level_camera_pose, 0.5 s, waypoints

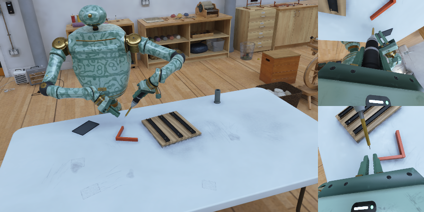R -296 788 1451, 72 70 -6, -8 -1 -100, 13. L -162 672 1443, -67 69 27, -68 -44 -58, 37. Base. Camera 893, -2 46 89, 100 5 0
R426697613572570494492499400013 L460668611433569527432456442037 B500500500

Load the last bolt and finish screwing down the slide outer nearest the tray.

R408686613572570494492500400013 L467665617466589530406471481027
